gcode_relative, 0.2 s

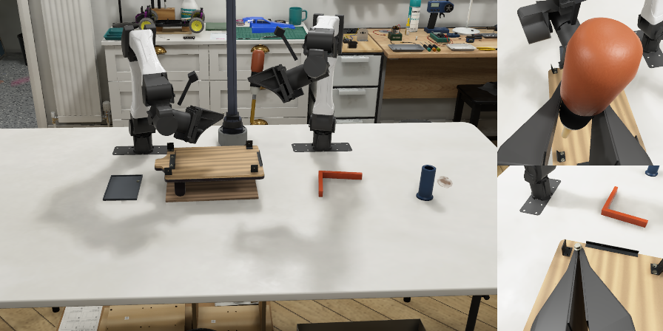R 291 -43 212, -25 89 -37, 92 34 19, 2. L 331 49 335, -7 -91 -41, -94 20 -29, 29. Camera 1876 -40 835, -90 5 -44, 5 100 0

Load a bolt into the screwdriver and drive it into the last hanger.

T1 G91 G1 X0.0 Y0.0 Z0.0 A0.0 B0.0 C0.0 S0.0
T2 G91 G1 X-36.4 Y-27.3 Z7.8 A-0.4 B-1.5 C-6.7 S18.9
